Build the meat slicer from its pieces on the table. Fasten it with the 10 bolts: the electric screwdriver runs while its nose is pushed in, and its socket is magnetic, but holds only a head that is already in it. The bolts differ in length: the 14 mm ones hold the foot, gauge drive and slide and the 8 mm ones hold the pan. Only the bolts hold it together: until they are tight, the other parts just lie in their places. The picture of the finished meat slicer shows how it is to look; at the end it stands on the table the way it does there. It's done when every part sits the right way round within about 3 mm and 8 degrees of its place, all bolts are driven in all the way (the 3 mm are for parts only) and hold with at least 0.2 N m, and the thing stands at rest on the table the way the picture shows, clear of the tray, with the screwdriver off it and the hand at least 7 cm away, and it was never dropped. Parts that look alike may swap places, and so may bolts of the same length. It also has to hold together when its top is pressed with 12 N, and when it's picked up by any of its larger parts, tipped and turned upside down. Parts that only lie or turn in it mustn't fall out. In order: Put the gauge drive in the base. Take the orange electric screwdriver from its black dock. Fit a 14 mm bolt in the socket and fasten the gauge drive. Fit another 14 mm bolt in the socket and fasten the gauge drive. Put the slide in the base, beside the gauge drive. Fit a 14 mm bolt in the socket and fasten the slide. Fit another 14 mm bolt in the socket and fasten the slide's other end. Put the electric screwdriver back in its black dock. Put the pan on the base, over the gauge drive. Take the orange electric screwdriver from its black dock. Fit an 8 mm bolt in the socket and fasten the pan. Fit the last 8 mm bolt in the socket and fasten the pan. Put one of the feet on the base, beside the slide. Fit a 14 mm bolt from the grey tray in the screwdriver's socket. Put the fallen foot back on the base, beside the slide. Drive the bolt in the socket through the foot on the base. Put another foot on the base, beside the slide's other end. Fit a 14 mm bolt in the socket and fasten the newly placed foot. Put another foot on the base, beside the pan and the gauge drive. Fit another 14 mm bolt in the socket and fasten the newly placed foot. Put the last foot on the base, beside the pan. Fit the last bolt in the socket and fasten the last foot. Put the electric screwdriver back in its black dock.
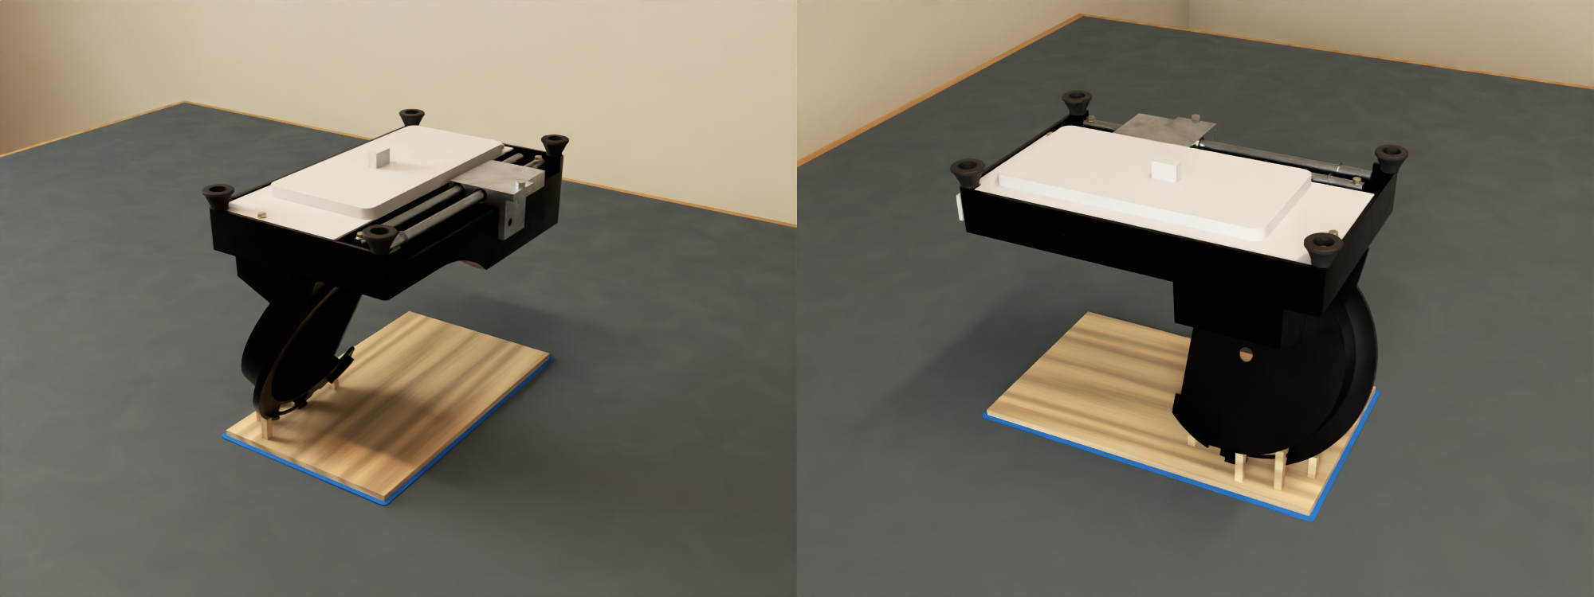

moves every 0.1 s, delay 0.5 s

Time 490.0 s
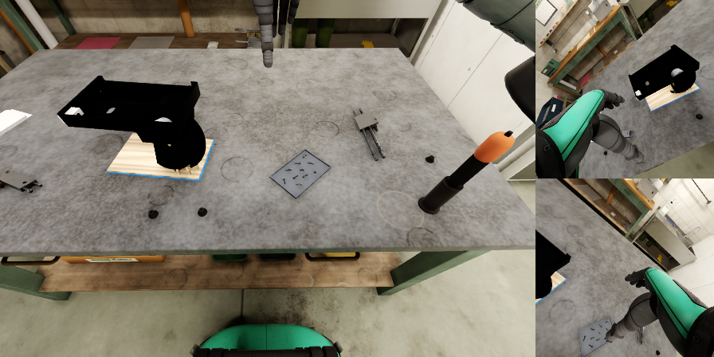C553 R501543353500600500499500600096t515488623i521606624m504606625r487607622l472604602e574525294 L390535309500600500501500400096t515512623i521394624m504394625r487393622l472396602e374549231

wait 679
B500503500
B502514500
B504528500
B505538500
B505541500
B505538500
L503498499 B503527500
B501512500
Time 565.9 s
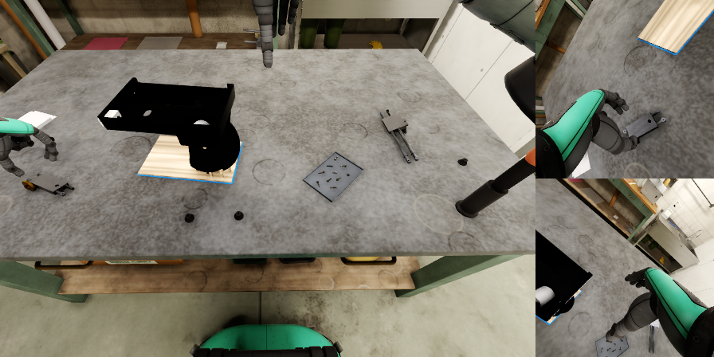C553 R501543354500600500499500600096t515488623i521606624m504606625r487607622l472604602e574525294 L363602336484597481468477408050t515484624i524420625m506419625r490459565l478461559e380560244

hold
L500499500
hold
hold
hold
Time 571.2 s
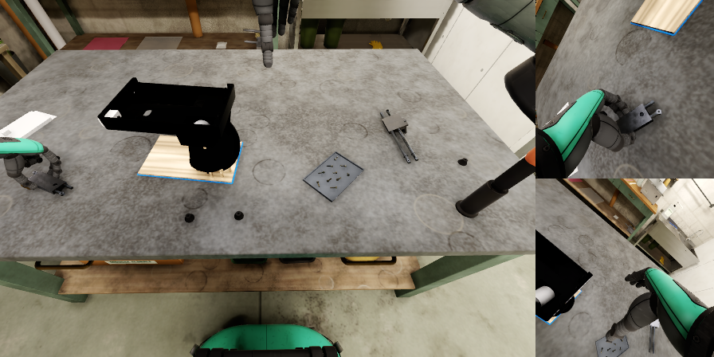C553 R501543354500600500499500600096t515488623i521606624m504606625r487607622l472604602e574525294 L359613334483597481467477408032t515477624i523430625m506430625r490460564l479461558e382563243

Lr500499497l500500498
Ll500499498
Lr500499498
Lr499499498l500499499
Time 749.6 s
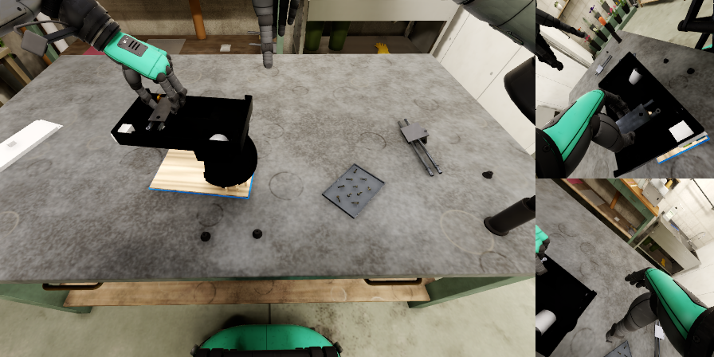C553 R501543354500600500499500600096t515488623i521606624m504606625r487607622l472604602e574525294 L445574354501600510401500514032t515478624i524431625m506431625r490457556l478458550e396533278

hold
hold
hold
Lt502482495
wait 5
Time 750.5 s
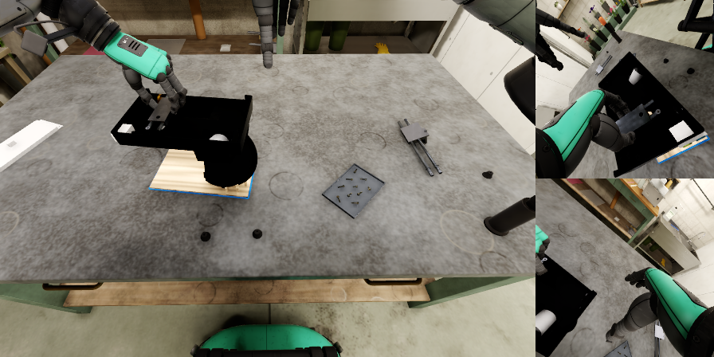C553 R501543354500600500499500600096t515488623i521606624m504606625r487607622l472604602e574525294 L445574354501600510401500514032t514478624i524431625m507431625r490457556l478458550e396533278

hold
hold
hold
hold
hold
hold
hold
hold
hold
hold
Lt501482496
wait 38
L500500500499500501500
L500501501498500501500
L500501501497500501500
L500501501496500501500
L500501501497499501500
L500501500498499500500
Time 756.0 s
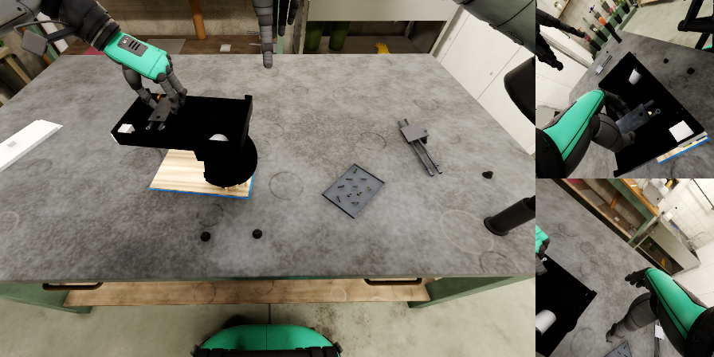C553 R501543354500600500499500600096t515488623i521606624m504606625r487607622l472604602e574525294 L445574354501600510401500514032t515478624i524431625m507431625r490457556l478458550e396533278

L500500500499500500500
hold
hold
Lt502482496
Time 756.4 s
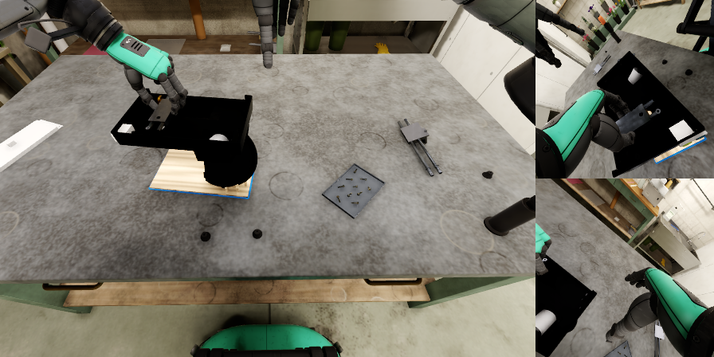C553 R501543354500600500499500600096t515488623i521606624m504606625r487607622l472604602e574525294 L445575354500600505401499514032t515478624i524431625m507431625r490457556l478458550e399533280

hold
hold
hold
hold
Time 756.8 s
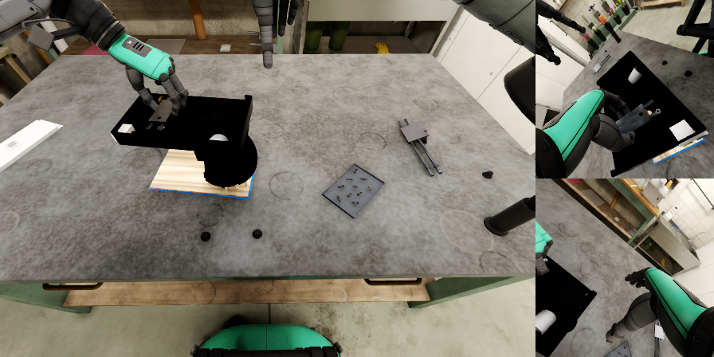C553 R501543354500600500499500600096t515488623i521606624m504606625r487607622l472604602e574525294 L445575355500600503401499514032t515478624i524431625m507431625r490457556l478458550e400533281

hold
hold
hold
hold
Lt501482496
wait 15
Lt500482496
hold
hold
hold
Lt502482496
hold
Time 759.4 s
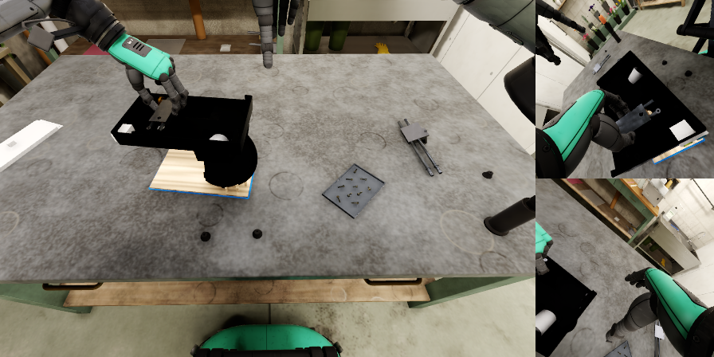C553 R501543354500600500499500600096t515488623i521606624m504606625r487607622l472604602e574525294 L445575355500600503401499514032t515478624i524431625m507431625r490457556l478458550e400533281

hold
hold
hold
hold
hold
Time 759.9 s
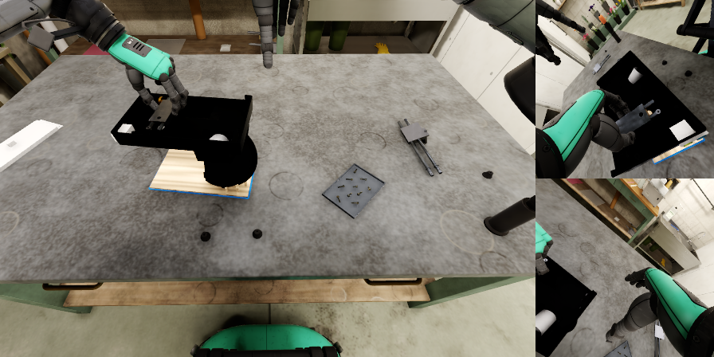C553 R501543354500600500499500600096t515488623i521606624m504606625r487607622l472604602e574525294 L445575355500600503401499514032t515478624i524431625m507431625r490457556l478458550e400533281

hold
hold
hold
hold
hold
hold
hold
hold
hold
hold
hold
hold
hold
hold
hold
hold
hold
hold
hold
hold
hold
hold
Li499509498
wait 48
Lt502481496
hold
hold
hold
hold
hold
hold
hold
hold
hold
L501500499
hold
hold
Lm500508498
L500500499
L500501499t501482495
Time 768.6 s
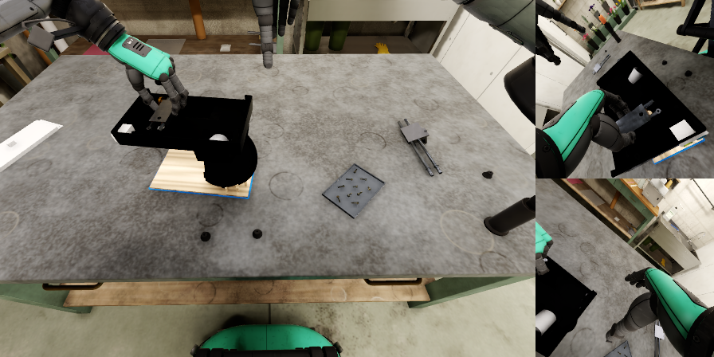C553 R501543354500600500499500600096t515488623i521606624m504606625r487607622l472604602e574525294 L445575355500600503401499514032t515478624i524431625m507431625r490457556l478458550e400533281

Li498509498m499509497
L500501499
L500502499
hold
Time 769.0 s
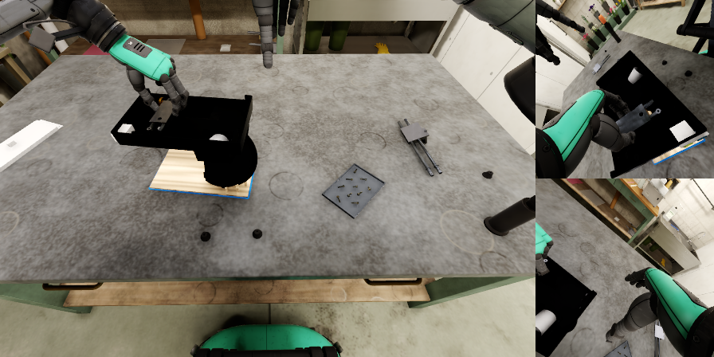C553 R501543354500600500499500600096t515488623i521606624m504606625r487607622l472604602e574525294 L445576354500600503401499514032t515478624i524431625m507431626r490457556l478458550e400533280

hold
hold
hold
L500501499
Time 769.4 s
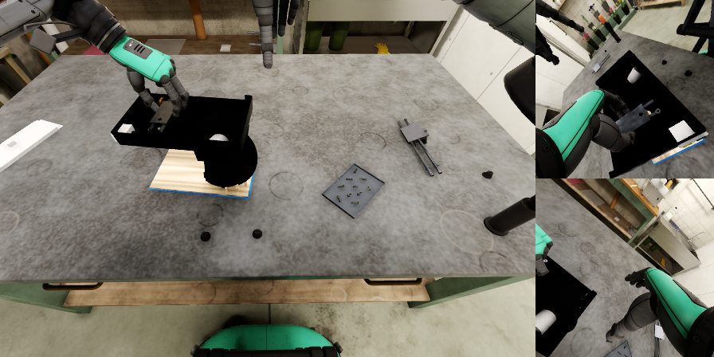C553 R501543354500600500499500600096t515488623i521606624m504606625r487607622l472604602e573525294 L445576354500600504401499514032t515478624i523431625m506431625r490457556l478458550e399533280

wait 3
L500501500
L500501501
hold
L500501501
hold
Lt501482496
L500501500
hold
hold
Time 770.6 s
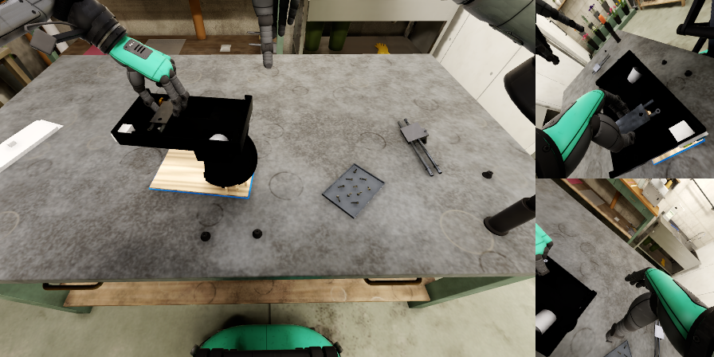C553 R501543354500600500499500600096t515488623i521606624m504606625r487607622l472604602e573525294 L445576355500600504401499514032t515478624i523431625m506431625r490457556l478458550e399533281

hold
hold
L500501500
Li500509498
hold
hold
hold
hold
hold
hold
hold
hold
hold
hold
hold
hold
hold
hold
hold
hold
hold
hold
hold
hold
hold
hold
hold
hold
hold
hold
hold
hold
hold
hold
hold
hold
hold
hold
hold
hold
hold
hold
hold
hold
hold
hold
hold
hold
hold
hold
hold
hold
hold
hold
Li498509497m500509497
hold
hold
Li499509498
hold
hold
hold
hold
hold
hold
hold
hold
hold
hold
hold
hold
hold
hold
hold
hold
hold
hold
hold
hold
hold
hold
hold
hold
hold
hold
hold
hold
hold
hold
hold
hold
hold
Li500508498
hold
hold
hold
hold
hold
hold
hold
hold
hold
hold
hold
hold
hold
hold
hold
hold
hold
Lt502482496
Lm499510497
hold
hold
hold
hold
hold
Lt501482496
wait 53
Lm500510496
hold
hold
hold
hold
hold
hold
hold
hold
hold
hold
hold
hold
hold
Lm499509497
hold
hold
hold
hold
hold
hold
hold
hold
Lm500509497
hold
hold
hold
hold
hold
hold
hold
hold
hold
hold
hold
hold
hold
hold
hold
Li498508498
hold
hold
hold
Lt501482496
hold
Li500508498
hold
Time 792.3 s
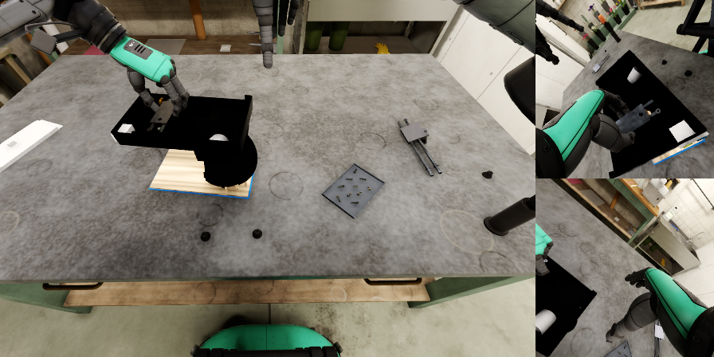C553 R501543354500600500499500600096t515488623i521606624m504606625r487607622l472604602e573525294 L445576354500600504401499514032t515478624i524431625m506431625r490457556l478458550e399533281

hold
Lt500482496
hold
hold
hold
Lt501482496
hold
hold
hold
hold
hold
hold
hold
hold
hold
hold
hold
hold
hold
hold
hold
hold
hold
hold
hold
hold
hold
hold
hold
hold
hold
hold
hold
hold
hold
hold
hold
hold
hold
hold
hold
hold
hold
hold
hold
hold
hold
hold
hold
hold
hold
hold
hold
hold
hold
hold
Lt502482496
hold
hold
hold
hold
hold
hold
hold
hold
hold
hold
hold
hold
hold
Lt501481496
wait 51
Lm500508498
hold
hold
Lm499509497
hold
hold
hold
hold
hold
hold
hold
hold
hold
hold
hold
hold
hold
hold
hold
Lt500481495
hold
hold
hold
hold
hold
hold
hold
hold
hold
hold
hold
Lt501482496
hold
hold
hold
hold
hold
hold
hold
hold
hold
hold
hold
hold
hold
hold
hold
hold
hold
hold
hold
hold
hold
hold
hold
hold
hold
hold
hold
hold
hold
hold
hold
hold
hold
hold
hold
hold
hold
hold
Lt502481496
Li499508499
hold
hold
Li499508498
hold
hold
Lt501481495
hold
hold
hold
hold
hold
hold
hold
hold
hold
hold
hold
hold
hold
hold
hold
hold
hold
hold
hold
hold
hold
hold
hold
hold
hold
hold
hold
Lm500509497
hold
hold
hold
hold
hold
hold
hold
hold
hold
hold
L500500500
L500497500
L500495500
hold
L500497500
hold
L500499501
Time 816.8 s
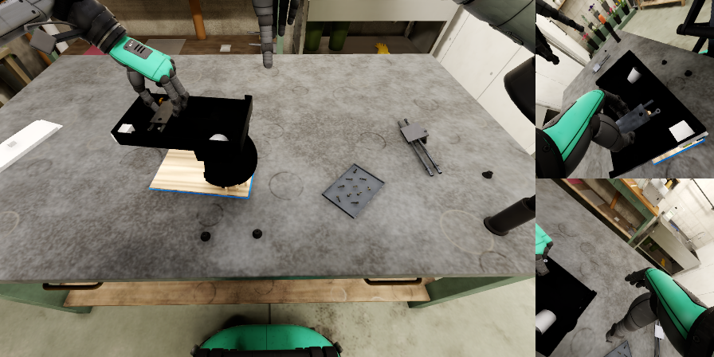C553 R501543354500600500499500600096t515488623i521606624m504606625r487607622l472604602e573525294 L445576354500600503401499514032t515478624i524431625m507431625r490457556l478458550e399533281

L500500500
hold
L500500500
hold
L500500499
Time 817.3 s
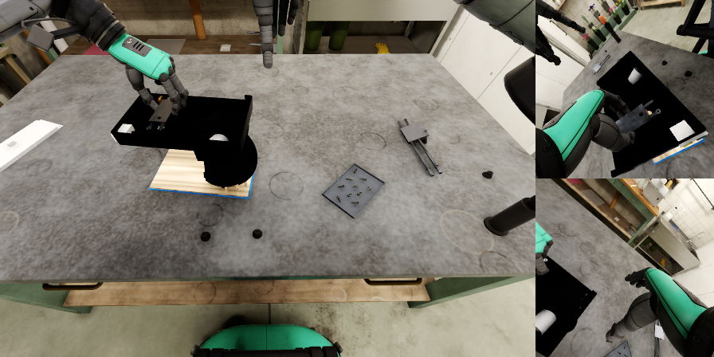C553 R501543354500600500499500600096t515488623i521606624m504606625r487607622l472604602e574525294 L445575355500600503401499514032t515478624i524431625m507431625r490457556l478458550e400533281

L500500499
hold
L501500500
L501500499
hold
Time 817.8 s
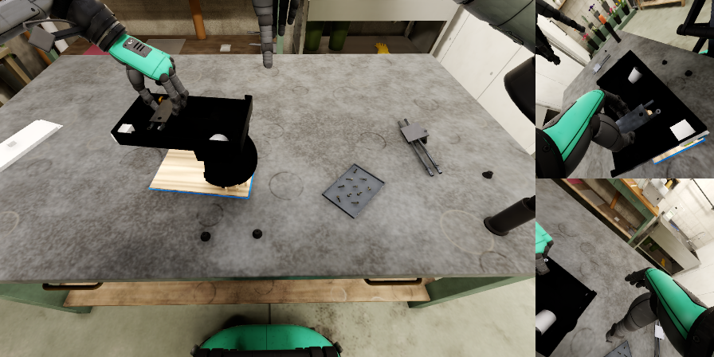C553 R501543354500600500499500600096t515488623i521606624m504606625r487607622l472604602e574525294 L445576355500600503401499514032t515478624i524431625m507431625r490457556l478458550e400533281

L500501500
hold
L501500501
hold
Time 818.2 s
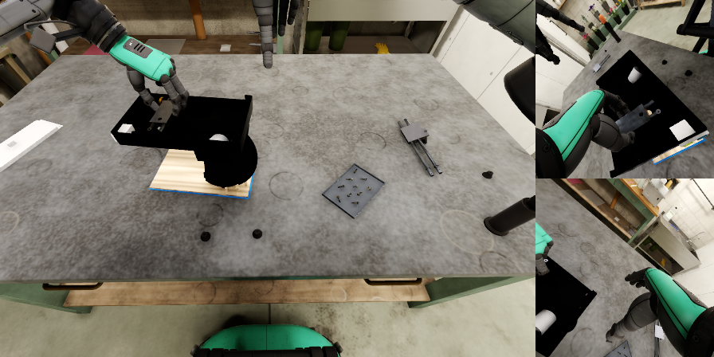C553 R501543354500600500499500600096t515488623i521606624m504606625r487607622l472604602e574525294 L445576355500600503401499514032t515478624i524431625m507431625r490457556l478458550e400533281

L500500500
hold
L500500499
hold
L500500499
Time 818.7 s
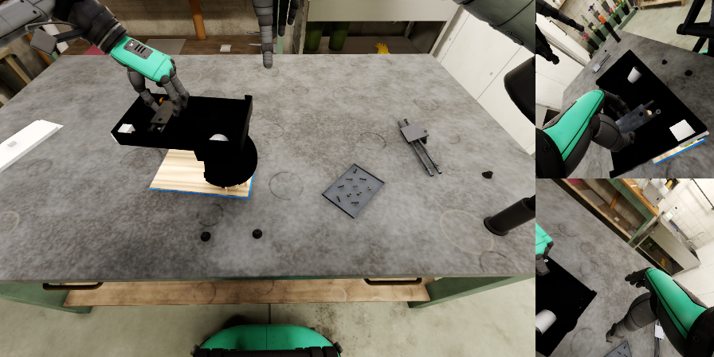C553 R501543354500600500499500600096t515488623i521606624m504606625r487607622l472604602e574525294 L445576355500600503401499514032t515478624i524431625m507431625r490457556l478458550e400534281

hold
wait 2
L500501500
hold
Lt502482496
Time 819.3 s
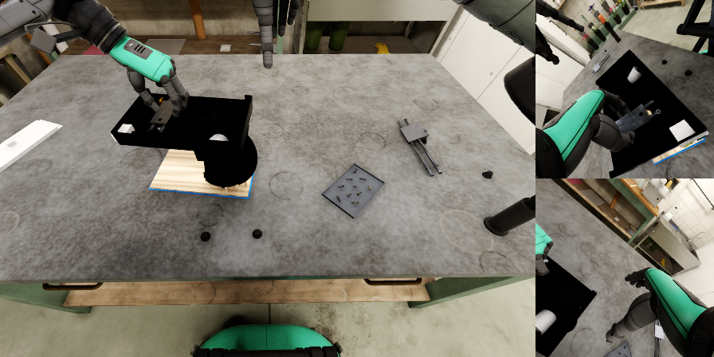C553 R501543354500600500499500600096t515488623i521606624m504606625r487607622l472604602e573525294 L445576355500600504401499514032t514478624i524431625m507431625r490457556l478458550e399534281

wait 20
Lt503482496
hold
hold
hold
hold
hold
hold
hold
hold
hold
hold
hold
hold
hold
hold
hold
hold
hold
hold
Lt502482495
hold
hold
hold
hold
hold
hold
hold
hold
Lt502482496
hold
hold
hold
hold
hold
hold
hold
hold
hold
hold
hold
hold
hold
hold
L500500499502500500500
L500499499503500500500
L500498499503500499500
L500497499503500499500
hold
L500498499501500500500
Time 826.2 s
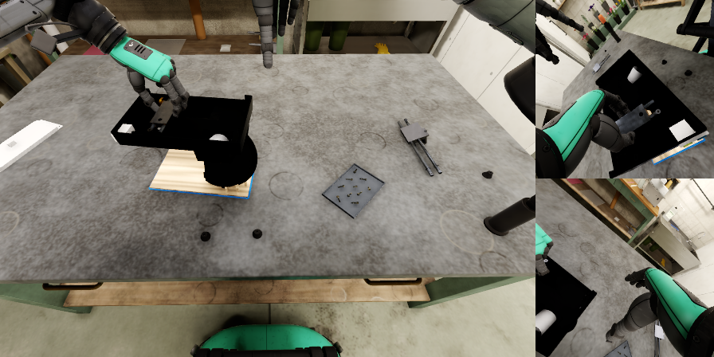C553 R501543354500600500499500600096t515488623i521606624m504606625r487607622l472604602e573525294 L445576355500600504401499514032t515478624i524431625m507431625r490457556l478458550e400534281

hold
hold
hold
hold
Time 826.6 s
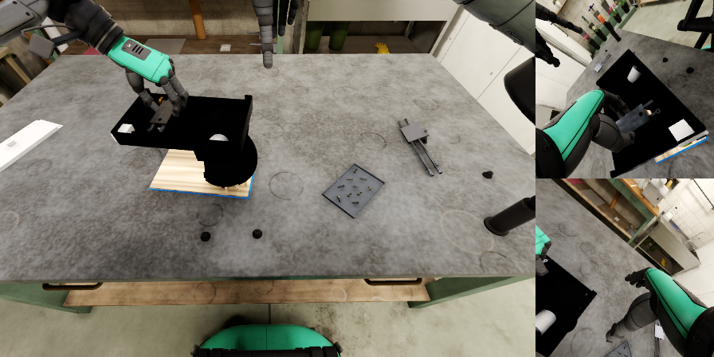C553 R501543354500600500499500600096t515488623i521606624m504606625r487607622l472604602e574525294 L445576354500600508401499514032t515478624i524431625m507431625r490457556l478458550e397534279

hold
hold
hold
hold
hold
hold
hold
hold
hold
hold
hold
hold
hold
hold
hold
hold
hold
hold
hold
hold
hold
hold
hold
Lt501482496
hold
hold
hold
hold
hold
hold
hold
hold
hold
hold
hold
hold
hold
hold
hold
hold
hold
Lt502482496
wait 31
Lt501482496
hold
hold
hold
hold
hold
hold
hold
hold
hold
hold
Lm499510497
hold
hold
hold
hold
hold
hold
hold
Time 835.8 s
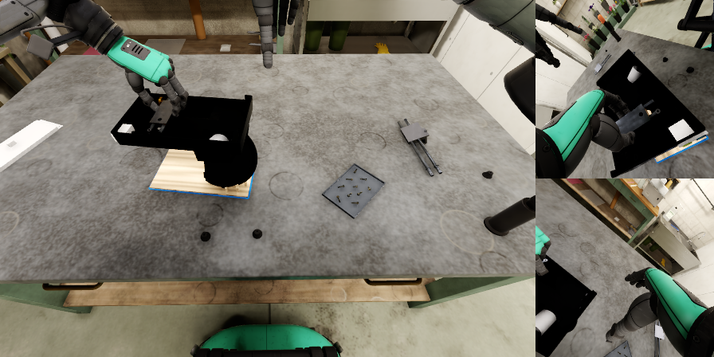C553 R501543354500600500499500600096t515488623i521606624m504606625r487607622l472604602e574525294 L445576354500600509401499514032t515478624i524431625m506431626r490457556l478458550e397534278

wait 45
L500499499500500499500
L499500499500500498500
Lt501482496
hold
hold
L500499500499500500500m500510496
L500500500
L499500499499500500500
L499500499
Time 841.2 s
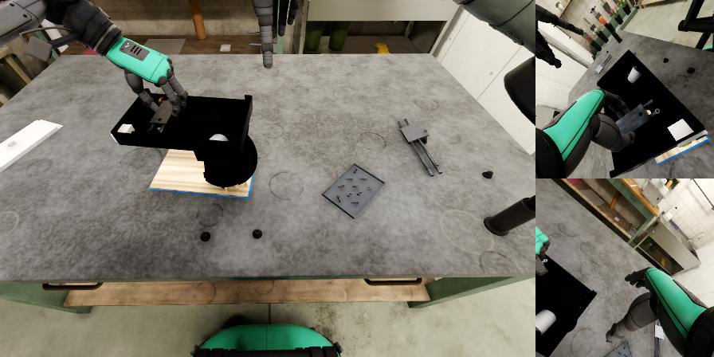C553 R501543354500600500499500600096t515488623i521606624m504606625r487607622l472604602e573525294 L445576354502600509401501514032t514478624i523431625m506431626r490457556l478458550e397534278

L500500500499500500500
L500500500499500500500
L500500499498500501500
hold
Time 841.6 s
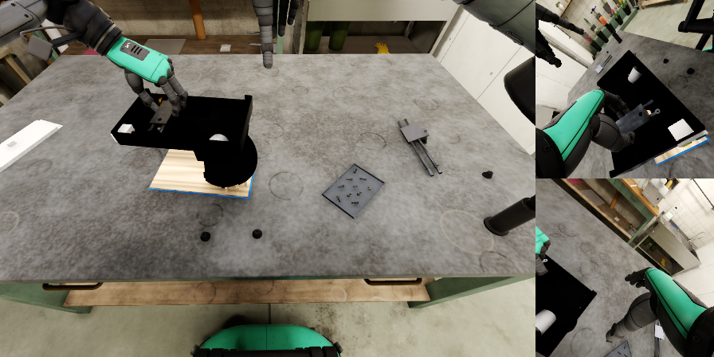C553 R501543354500600500499500600096t515488623i521606624m504606625r487607622l472604602e573525294 L445576354502600508401501514032t514478624i523431625m506431625r490457556l478458550e397534279

L500500500499500500500
L500500499499500500500
hold
hold
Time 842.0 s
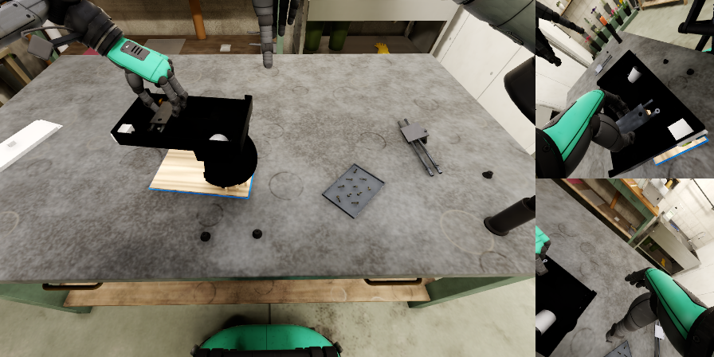C553 R501543354500600500499500600096t515488623i521606624m504606625r487607622l472604602e573525294 L444576354502600506401501513032t514478624i523431625m506431625r490457556l478458550e398535279

hold
L500500499t502482496
hold
hold
hold
